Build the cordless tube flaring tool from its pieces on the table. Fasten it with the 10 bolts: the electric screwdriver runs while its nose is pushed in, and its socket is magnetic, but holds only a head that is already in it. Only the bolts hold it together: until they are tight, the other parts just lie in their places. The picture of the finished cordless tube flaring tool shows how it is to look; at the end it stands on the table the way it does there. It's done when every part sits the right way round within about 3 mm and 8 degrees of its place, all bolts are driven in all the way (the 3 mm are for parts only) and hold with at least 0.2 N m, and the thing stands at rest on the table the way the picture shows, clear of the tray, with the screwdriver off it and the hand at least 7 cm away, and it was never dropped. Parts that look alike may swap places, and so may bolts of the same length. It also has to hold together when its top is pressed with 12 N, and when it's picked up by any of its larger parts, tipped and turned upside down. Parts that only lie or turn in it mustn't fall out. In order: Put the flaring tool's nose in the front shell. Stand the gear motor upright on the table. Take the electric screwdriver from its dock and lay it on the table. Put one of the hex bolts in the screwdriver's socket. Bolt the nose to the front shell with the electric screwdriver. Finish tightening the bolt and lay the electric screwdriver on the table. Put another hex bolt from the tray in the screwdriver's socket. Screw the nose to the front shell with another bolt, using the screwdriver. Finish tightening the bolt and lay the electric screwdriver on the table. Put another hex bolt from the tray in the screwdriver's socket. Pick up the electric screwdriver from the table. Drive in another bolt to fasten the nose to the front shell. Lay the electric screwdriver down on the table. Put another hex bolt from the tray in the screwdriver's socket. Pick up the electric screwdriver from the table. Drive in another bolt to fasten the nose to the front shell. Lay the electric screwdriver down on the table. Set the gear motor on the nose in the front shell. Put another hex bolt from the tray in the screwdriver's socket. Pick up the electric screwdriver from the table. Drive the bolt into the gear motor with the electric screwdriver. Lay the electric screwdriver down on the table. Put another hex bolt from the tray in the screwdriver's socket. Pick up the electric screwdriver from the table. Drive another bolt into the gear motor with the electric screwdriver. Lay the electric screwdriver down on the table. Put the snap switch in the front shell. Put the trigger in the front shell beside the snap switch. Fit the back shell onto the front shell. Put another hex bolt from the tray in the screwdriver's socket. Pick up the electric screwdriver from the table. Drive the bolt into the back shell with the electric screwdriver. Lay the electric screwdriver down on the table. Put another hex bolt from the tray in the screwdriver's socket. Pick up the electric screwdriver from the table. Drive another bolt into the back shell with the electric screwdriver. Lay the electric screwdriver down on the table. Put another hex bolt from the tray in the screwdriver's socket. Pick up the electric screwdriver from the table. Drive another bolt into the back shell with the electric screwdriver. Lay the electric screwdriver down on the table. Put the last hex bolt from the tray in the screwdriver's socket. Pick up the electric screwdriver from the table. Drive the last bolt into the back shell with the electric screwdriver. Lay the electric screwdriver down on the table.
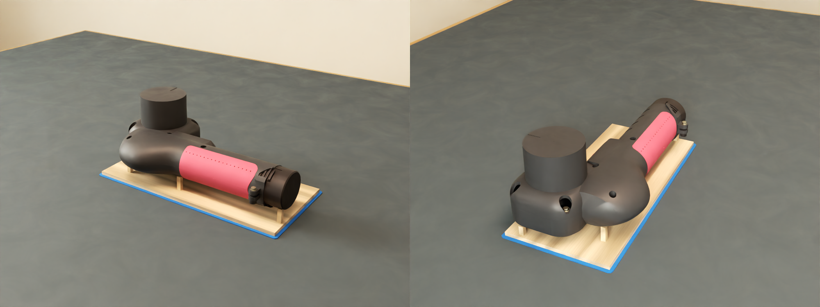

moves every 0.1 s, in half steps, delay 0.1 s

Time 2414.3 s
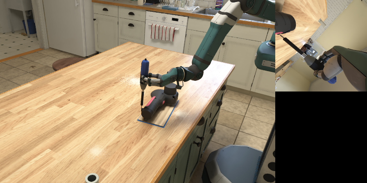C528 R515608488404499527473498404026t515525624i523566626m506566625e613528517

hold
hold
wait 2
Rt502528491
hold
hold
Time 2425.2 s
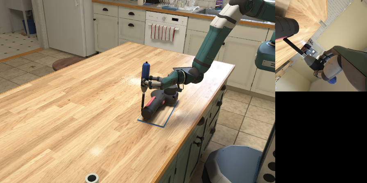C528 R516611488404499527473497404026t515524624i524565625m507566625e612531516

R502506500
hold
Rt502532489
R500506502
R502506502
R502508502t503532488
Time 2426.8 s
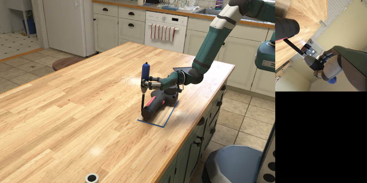C528 R516612488404498527473497404026t514524624i524565625m507566625e612531516

R502508502
hold
hold
hold
R500508502
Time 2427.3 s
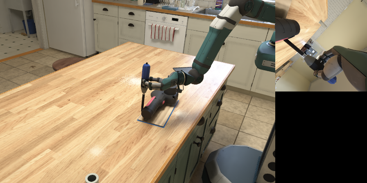C528 R516612488404498527473497404026t515524624i524565625m507566625e612532516

hold
hold
R502508502
Rt504532488
R500508502
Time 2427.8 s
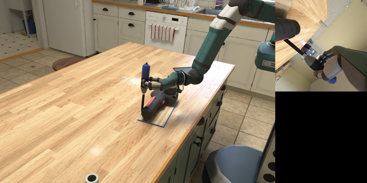C528 R516613488404498527473497404026t515524624i524565625m507566625e612532516

hold
hold
hold
Rt505532488
hold
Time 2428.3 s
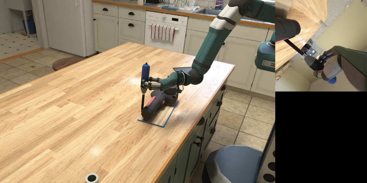C528 R516613488404498527473497404026t515524624i524565625m507566625e612532516

hold
hold
hold
hold
hold
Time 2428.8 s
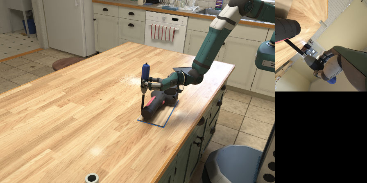C528 R516613488404498527473497404026t515524624i524565625m507565625e612532516

hold
hold
hold
hold
hold
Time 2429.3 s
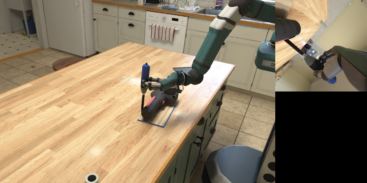C528 R516613488404498527473497404026t515524624i524565625m507565625e612532516

R502506502
hold
hold
R500508502
R500510500
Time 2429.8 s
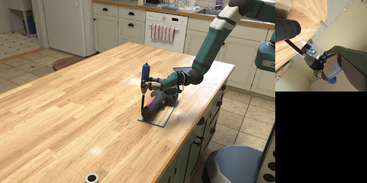C528 R516613488404499527473497404026t515524624i524565625m507565625e612532516

R502512500
R502512504t505535487i498485495m499487495
Rt505533488
Rm499485494
hold
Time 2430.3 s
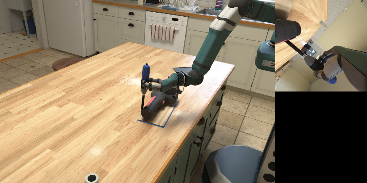C528 R516614488404498527473497404026t515524624i524565625m507565625e612533516

hold
Rt506533488
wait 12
R500506500
R500498500
R500494500
R500494500
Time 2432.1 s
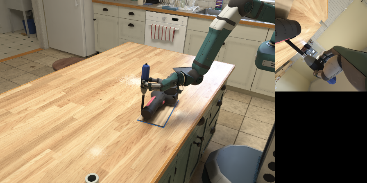C528 R516613488404499527473497404026t516524624i524565625m507565625e612532516

hold
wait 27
Rt504533488m498486494
hold
Rt504533487
hold
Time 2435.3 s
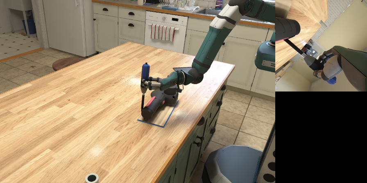C528 R515612488404499527473498404026t516524624i524565625m505565625e612531516

hold
hold
Rt504533488
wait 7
Rm500486494
hold
Rt503533488
hold
hold
R502490500
R504468502
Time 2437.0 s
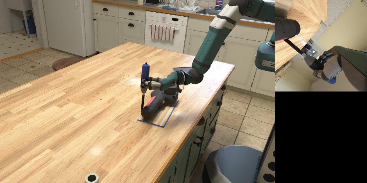C528 R515612488404499527473498404026t516524624i525565625m506565625e612531516

R503442510498502498500
R497428530497504492500
R482436549494508481500
R456468562489514467500
R441496573484518456500
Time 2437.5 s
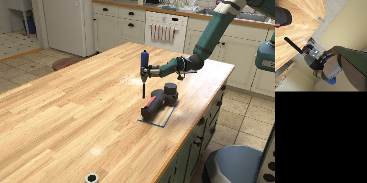C528 R513599495405509531468498405026t516524624i525565625m506565625e616518520

R440510583480522454500
R450512590480524458500
R459514595479526462500
R469518596479526464500
R477522596479528466500
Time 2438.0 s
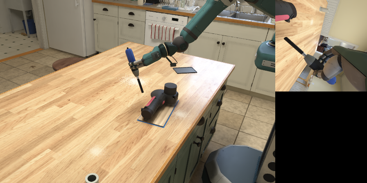C528 R500605520427552544447497415026t516524624i525565625m506565625e615515533

R485524595479528470500
R495526598478530474500
R503528599478530476500
R509528601480530478500
R513530602480532480500t502532488
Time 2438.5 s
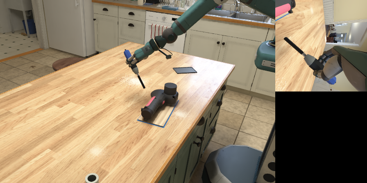C528 R500614545455575548426497433026t516524624i525565625m506565625e612517543

R517530600478534482500
R522530596477534484500
R528526593479534488500
R536528590479534488500
R542530586479536490500
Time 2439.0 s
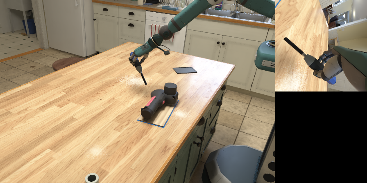C528 R506622567477588542410498456026t516524624i525565625m506565625e611520552

R547530584477538492500
R551530581478538494500
R557530579478538494500t502532488
R559530578478540496500
R566532574476542498500
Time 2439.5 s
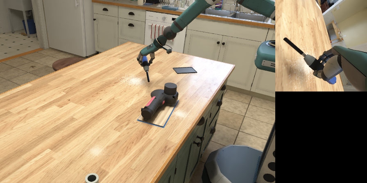C528 R520631587495596528401498489026t516524624i525565625m506565625e613520563

R574534571476544500500
R578538565476544500500
R577544555476546502500
R570554548478542504500
R554566543486532503500
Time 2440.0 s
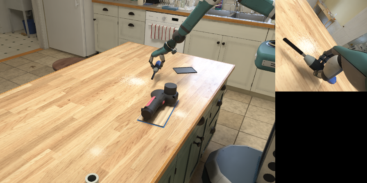C528 R539642602501600506404499529026t515524624i525565625m506565625e617519573

R535570537492520501500
R518552524
R507528511500504500500
R504510504
R504506502
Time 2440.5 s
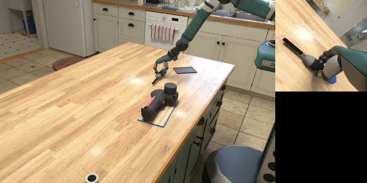C528 R545655608500600500409500542026t515524624i525565625m506565625e615528579

R502502502
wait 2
Rt502532488
hold
R500500500t501522494i498489497m500490497
Rt500505499i499497499m500498499
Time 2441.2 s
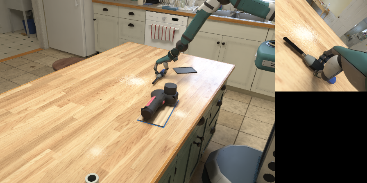C528 R545656608500600501409500542026t515524624i525565625m506566625e615528580

Rt500498500i500502500m500501500
Rt500497500i500503500m500503500
Rt500494500i500506500m500507500
Rt500485500i500518500m500518499
Rt500488500i500515500m500515499
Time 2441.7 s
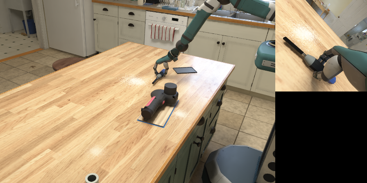C528 R545656608500600501409500542037t515519624i524570625m506571626e615528580

Rt500493500m500509500
Rt500499500i499502500
hold
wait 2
R500492500
R500468498
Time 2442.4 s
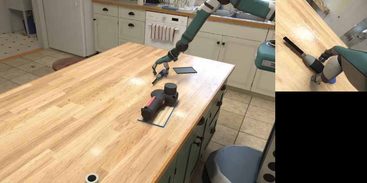C528 R545656608500600501409500542058t515510624i524583625m506583626e615528580

R500448496
R502450496500500500500
R502466498
R500484500
hold
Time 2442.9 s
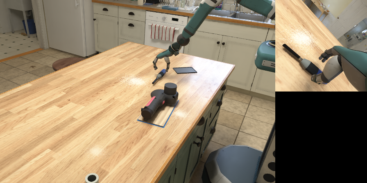C528 R546646607500600501409500541058t515510624i524583625m506583626e618521578

hold
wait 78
R500494500t500492500i500508500m500508500
R500476502t500484500i500514500m500516500
R502454502500500502500t500486500i500513500
R502434502i500509500
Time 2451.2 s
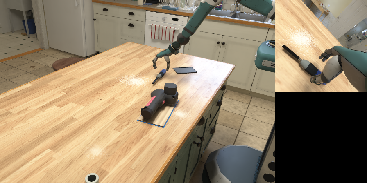C528 R546643608500600501409500541080t515499625i524594626m506594626e620517577

R500420500502500504500
R498414500
R498412500500500502500
R500414498500502502500
R502418498500502504500
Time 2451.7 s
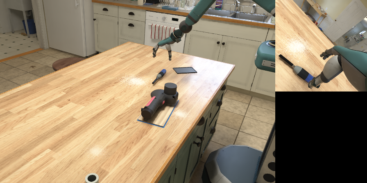C528 R545624608497600502409497542090t515494624i524600626m506599626e626505574

R500430498
R498444502
R496460502500500500500
R498472502
hold
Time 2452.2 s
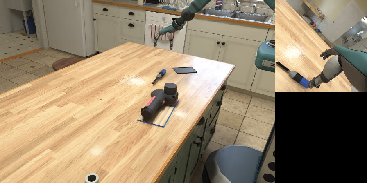C528 R545607608495600502410495543090t515494624i524600626m506599626e634496571

R500496500
hold
hold
hold
hold
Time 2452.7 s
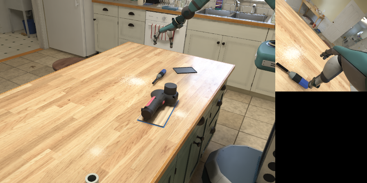C528 R545606608495600502410495543090t515494624i524600626m506599626e634495570

hold
hold
hold
hold
hold
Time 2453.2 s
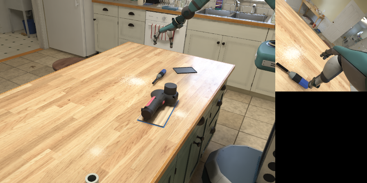C528 R545606608495600502410495543090t515494624i524600626m506599626e634495570

done
